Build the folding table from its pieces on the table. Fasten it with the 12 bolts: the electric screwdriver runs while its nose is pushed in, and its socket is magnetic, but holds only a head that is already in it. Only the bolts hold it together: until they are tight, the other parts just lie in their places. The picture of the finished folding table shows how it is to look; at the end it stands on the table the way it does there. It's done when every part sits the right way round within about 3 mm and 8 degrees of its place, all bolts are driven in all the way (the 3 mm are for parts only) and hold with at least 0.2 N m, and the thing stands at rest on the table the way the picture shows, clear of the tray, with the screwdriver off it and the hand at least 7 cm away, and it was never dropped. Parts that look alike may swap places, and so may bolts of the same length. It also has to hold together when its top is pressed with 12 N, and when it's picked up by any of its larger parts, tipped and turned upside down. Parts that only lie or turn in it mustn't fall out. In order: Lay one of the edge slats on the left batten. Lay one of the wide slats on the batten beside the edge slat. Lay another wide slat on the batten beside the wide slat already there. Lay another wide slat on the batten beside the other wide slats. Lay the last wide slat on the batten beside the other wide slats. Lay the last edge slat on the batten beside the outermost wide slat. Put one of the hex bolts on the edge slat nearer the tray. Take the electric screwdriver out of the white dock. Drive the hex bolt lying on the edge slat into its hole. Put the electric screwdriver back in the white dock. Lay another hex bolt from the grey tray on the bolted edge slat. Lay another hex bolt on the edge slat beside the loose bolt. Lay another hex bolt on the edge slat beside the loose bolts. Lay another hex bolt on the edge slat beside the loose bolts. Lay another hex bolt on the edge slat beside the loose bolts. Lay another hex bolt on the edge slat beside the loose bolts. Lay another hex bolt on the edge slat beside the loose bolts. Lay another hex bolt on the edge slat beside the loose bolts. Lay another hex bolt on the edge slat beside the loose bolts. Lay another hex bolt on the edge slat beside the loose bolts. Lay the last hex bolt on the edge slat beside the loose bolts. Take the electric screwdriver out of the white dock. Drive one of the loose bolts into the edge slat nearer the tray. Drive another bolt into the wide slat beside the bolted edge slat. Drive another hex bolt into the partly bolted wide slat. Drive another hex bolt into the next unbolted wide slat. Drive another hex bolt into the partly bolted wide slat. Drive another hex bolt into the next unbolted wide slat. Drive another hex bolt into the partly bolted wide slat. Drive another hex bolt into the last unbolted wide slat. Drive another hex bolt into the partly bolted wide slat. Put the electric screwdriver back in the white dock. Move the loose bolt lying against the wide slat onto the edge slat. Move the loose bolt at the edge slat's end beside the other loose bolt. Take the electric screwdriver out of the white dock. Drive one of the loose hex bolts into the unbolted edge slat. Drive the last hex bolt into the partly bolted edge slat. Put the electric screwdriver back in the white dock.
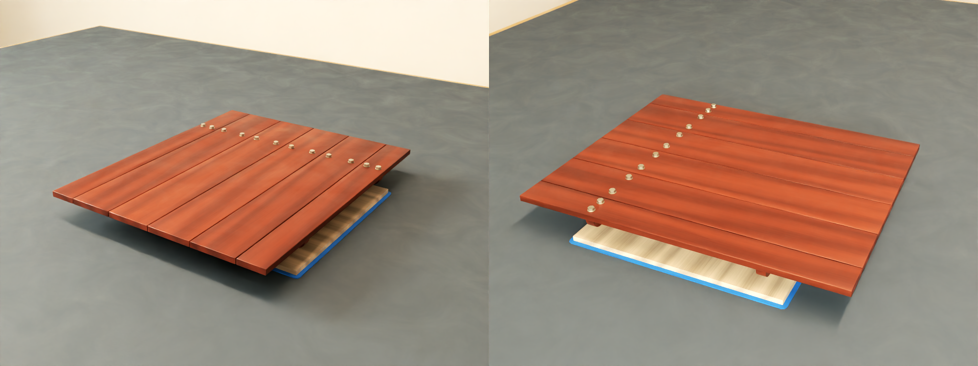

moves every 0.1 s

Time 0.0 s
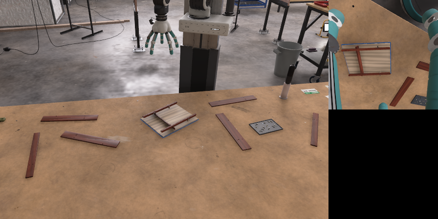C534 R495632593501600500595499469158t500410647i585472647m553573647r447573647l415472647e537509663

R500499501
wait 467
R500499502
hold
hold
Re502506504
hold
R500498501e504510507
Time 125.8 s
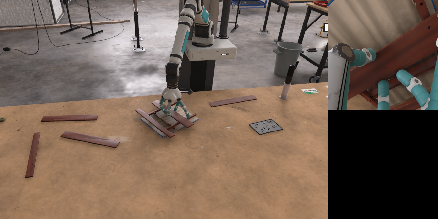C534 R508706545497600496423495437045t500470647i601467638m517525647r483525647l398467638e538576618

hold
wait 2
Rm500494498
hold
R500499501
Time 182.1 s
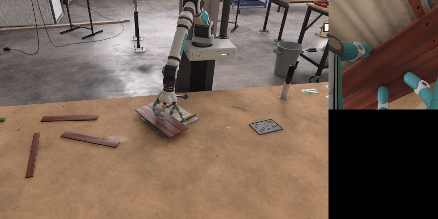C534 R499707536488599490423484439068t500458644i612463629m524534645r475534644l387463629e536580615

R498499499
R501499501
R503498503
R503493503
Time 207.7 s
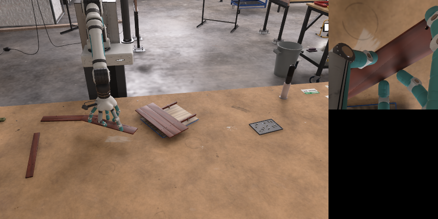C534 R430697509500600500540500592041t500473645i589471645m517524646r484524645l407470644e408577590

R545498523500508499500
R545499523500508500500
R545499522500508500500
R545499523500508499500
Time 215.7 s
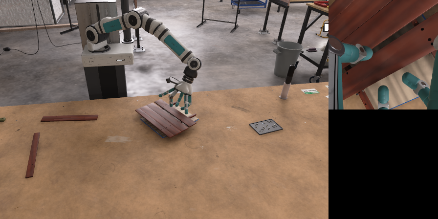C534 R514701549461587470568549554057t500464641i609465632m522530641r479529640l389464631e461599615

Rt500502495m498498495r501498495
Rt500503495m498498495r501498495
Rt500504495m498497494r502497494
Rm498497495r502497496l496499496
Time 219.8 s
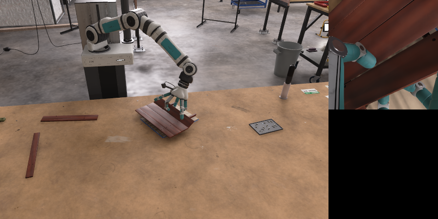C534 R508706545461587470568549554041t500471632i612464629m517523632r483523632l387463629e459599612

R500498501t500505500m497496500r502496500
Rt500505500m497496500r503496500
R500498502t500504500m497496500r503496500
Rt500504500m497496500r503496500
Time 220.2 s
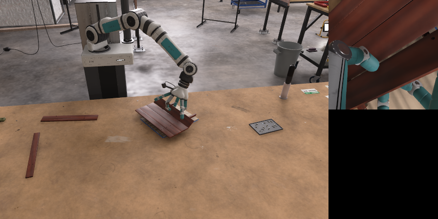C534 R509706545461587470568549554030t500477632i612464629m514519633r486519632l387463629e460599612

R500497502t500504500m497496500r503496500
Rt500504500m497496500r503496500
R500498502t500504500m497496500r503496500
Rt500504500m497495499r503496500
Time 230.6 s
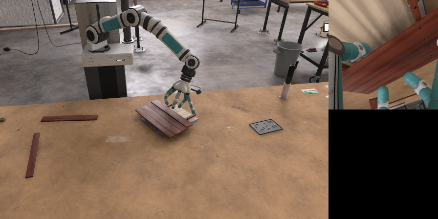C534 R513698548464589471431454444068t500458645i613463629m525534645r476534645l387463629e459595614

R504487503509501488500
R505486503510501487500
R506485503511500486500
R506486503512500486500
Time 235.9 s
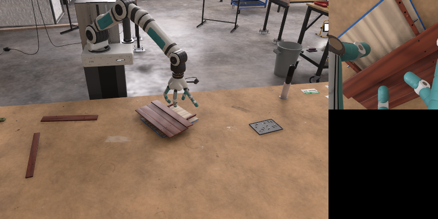C534 R515694547500600501422500438068t500458645i613463629m525534645r476534645l387463629e446584607

R477528487
R483523490
R491517495
R498512500
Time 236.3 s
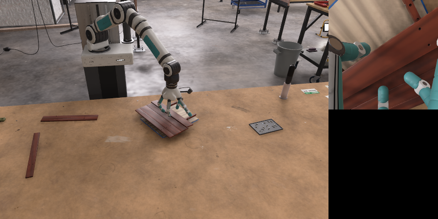C534 R508704543500600501422501438068t500458645i613463629m525534645r476534645l387463629e445588603

R503507504
R505502506
R505499506
R505499506
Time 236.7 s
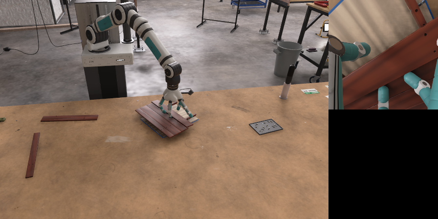C534 R510706544500600500422500438068t500458645i613463629m525534645r476534645l387463629e447589604

R505499505500500499500
R505498505r499500500
R501497503
R497495500499500500500
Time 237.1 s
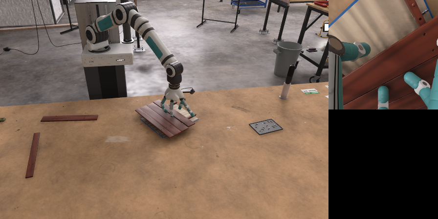C534 R512706546501600500422501438068t500458645i613463629m525534645r475534645l387463629e447589605

R490494498498500502500
R485493498497500504500
R482493498496500505500
R481493498496500505500
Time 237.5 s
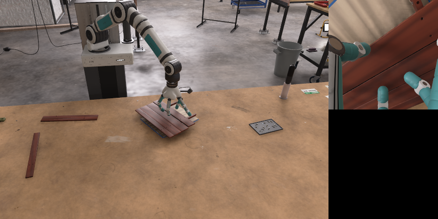C534 R506704545496600496422494438068t500458645i613463629m525534645r475534645l387463629e446586606

R480494498496500505500
R479494500496500505500
R479495508497500504500
R478498519
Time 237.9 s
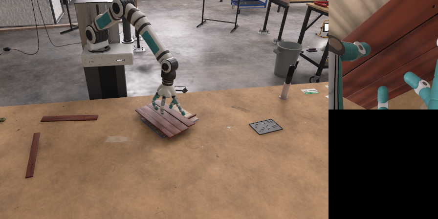C534 R498702545489599491423486438068t500458645i613463629m525534645r475534645l387463629e443581608

R473498531499500501500
R468498539
R466498542
R467498540
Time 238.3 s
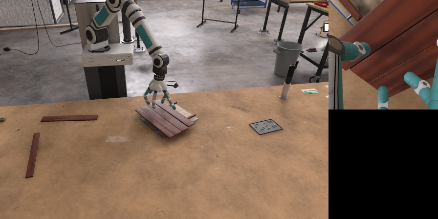C534 R485702560489599490423485438068t500458645i613463629m525534645r475534645l387463629e437569615

R471499536
R476501530
R485505520
R493508509
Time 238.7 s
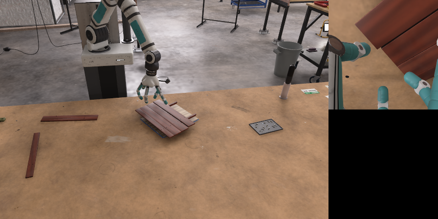C534 R475703572489599490423485439068t500458645i613463629m525534645r475534645l387463629e432563621

R497511502
R499511499
R501507497
R502502497
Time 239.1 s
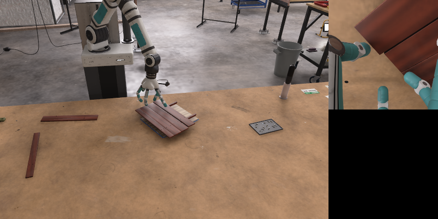C534 R475707572488599490423485439068t500458645i613463629m525534645r475534645l387463629e434565619

R502499497
R502499498
R501499499
R500498500
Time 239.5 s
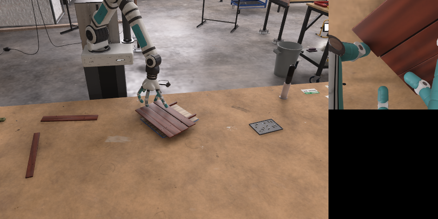C534 R476707571488599490423485439068t500458645i613463629m525534645r475534645l387463629e435566619

R497496502
R496493504
R496489504
R498487502
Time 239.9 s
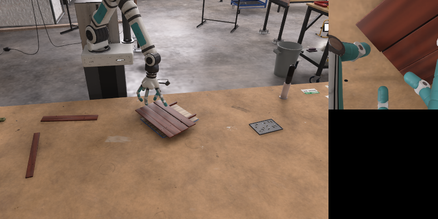C534 R475705572488599490423485439068t500458645i613463629m525534645r475534645l387463629e433564620

R503489497
R509491490
R517495479
R524498470
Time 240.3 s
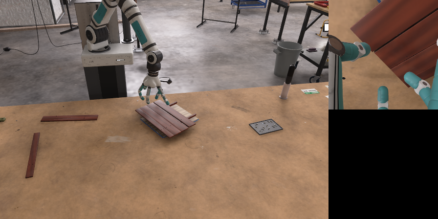C534 R479701567489599490423485439068t500458645i613463629m525534645r475534645l387463629e434565619

R528499464
R530498461
R529498462
R527499467
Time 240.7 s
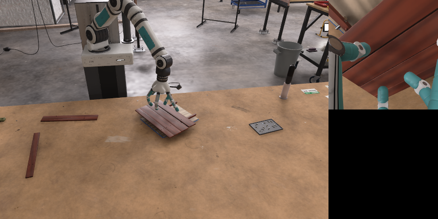C534 R492701551488599491423485439068t500458645i613463629m525534645r475534645l387463629e441576611

R522500477
R518502487
R515504495
R514506501
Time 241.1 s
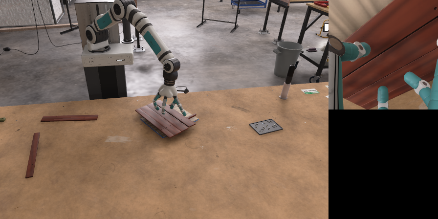C534 R501702544488599491423485438068t500458645i613463629m525534645r475534645l387463629e445584607

R513507503
R513506502
R512506501
R511506502t500499500
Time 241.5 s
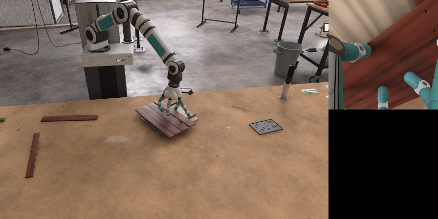C534 R507705544489599490423485438067t500460644i613463629m525534645r475534645l387463629e449588607

R507506501
R502504499t500494502
R498504497t500491503
R496504497t500490504
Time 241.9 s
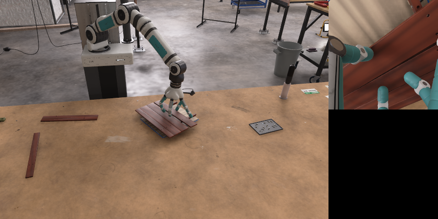C534 R509706544489599491423486438064t500464642i613463629m525534645r475534645l387463629e450590606

R496504497t500489504
R496504498t500489504
R499504500
R502503502t500490504
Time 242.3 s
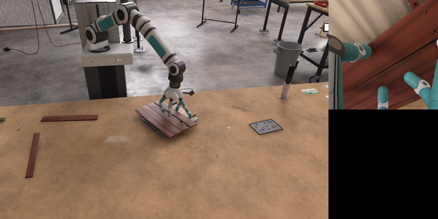C534 R508705544490599491423486438066t500460643i613463629m525534645r475534645l387463629e449590606

R503498504
R504491505t500488504
R508483507501501499500t500490502
R512474510503500496500t500503499
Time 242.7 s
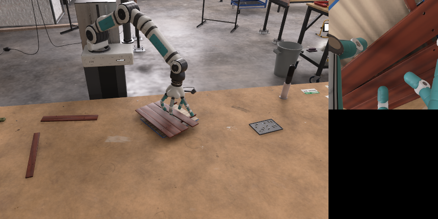C534 R511702545490599492423487438073t500450647i613463629m525534645r475534645l387463629e450589607

R517468513505500493500t500507498
R520467514505500493500t500507498
R518471512505500494500
R512480509504500496500
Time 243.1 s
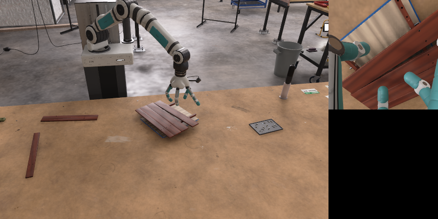C534 R519690551499600498422498437069t500457645i613463629m525534645r475534645l387463629e448584610

R505489505
hold
hold
hold
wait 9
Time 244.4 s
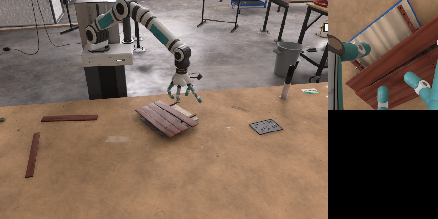C534 R521687552500600500422500437068t500457645i613463629m525534645r475534645l387463629e448583610

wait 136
R495504499499500501500
R490511497497500502500
R483521494496500505500
R478529491494500507500
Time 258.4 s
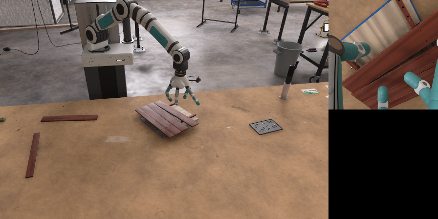C534 R517692550497600497422495438068t500457645i613463629m525534645r475534645l387463629e448584610

R478530492494500507500
R483525495495500505500
R490520498
R496516499499500501500
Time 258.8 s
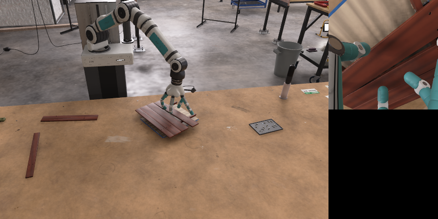C534 R510704547489599491423486438068t500457645i613463629m525534645r475534645l387463629e450588608

R497511500
R497505499
R496500499
R495498499
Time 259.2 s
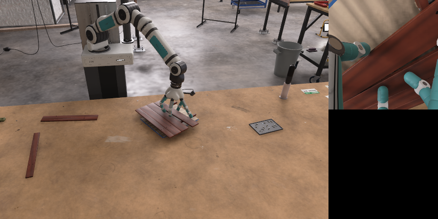C534 R509707546489599491423485438068t500457645i613463629m525534645r475534645l387463629e450590607

R495498498
R495499498
R496499498
R496499499
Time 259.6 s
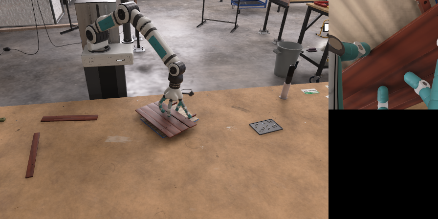C534 R507707545489599491423485438068t500457645i613463629m525534645r475534645l387463629e450589607

hold
R500498502
R502494503
R503488503
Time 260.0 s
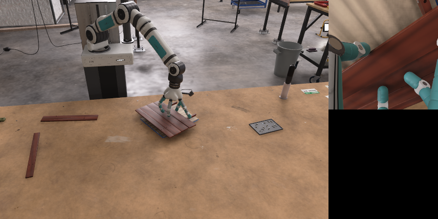C534 R507707546489599491423485438068t500457645i613463629m525534645r475534645l387463629e449589607

R506482504501500498500
R511477506503500496500
R519472509504500495500
R525467511505500493500
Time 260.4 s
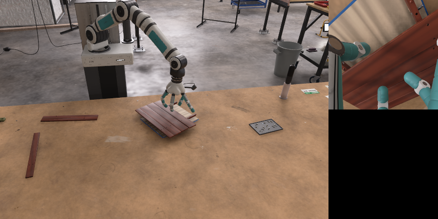C534 R513698548493600494422491438068t500457645i613463629m525534645r475534645l387463629e448585609

R523469510505500493500
R516476508505500495500
R509486505503500497500
hold
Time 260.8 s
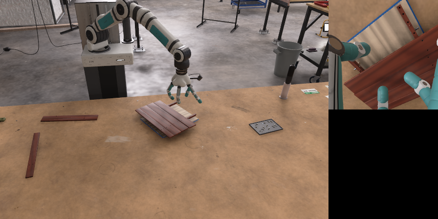C534 R521688551501600500422500438068t500457645i613463629m525534645r475534645l387463629e448584610

hold
hold
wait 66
B500501500
B500507500
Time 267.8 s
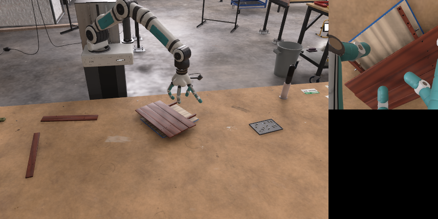C534 R521688551501600500422501438068t500457645i613463629m525534645r475534645l387463629e448584610

B500518500
B500530500
B500541500
B500549500
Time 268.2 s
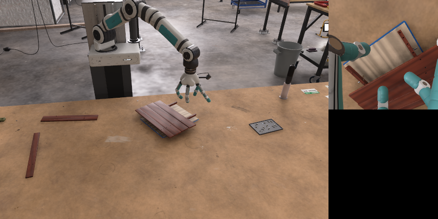C534 R535688553501600500422501438068t500457645i613463629m525534645r475534645l387463629e460584612

B500553500
B500555500
B500554500
B501549500
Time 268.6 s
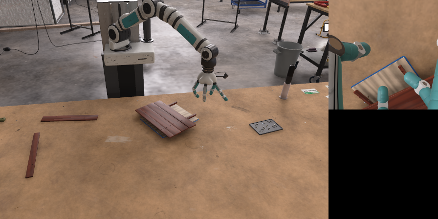C534 R558688557501600500422501438068t500457645i613463629m525534645r475534645l387463629e482584615

B501542501
B500533501
B500522500
B500510500
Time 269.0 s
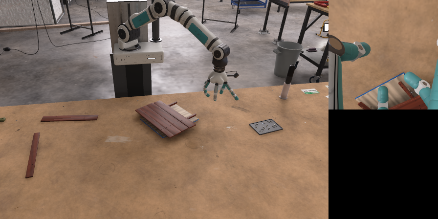C534 R571688558501600500422501438068t500457645i613463629m525534645r475534645l387463629e497583617

hold
hold
hold
hold
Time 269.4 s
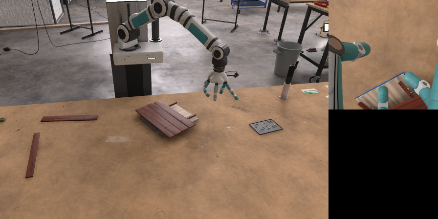C534 R570688558501600500422501438068t500457645i613463629m525534645r475534645l387463629e497583617

hold
hold
hold
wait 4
R496499500
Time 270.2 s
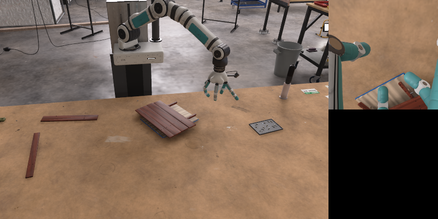C534 R570688558501600500422501438068t500457645i613463629m525534645r475534645l387463629e497584617

R490501498
R485502496499500501500
R481502495
R480502494499500501500
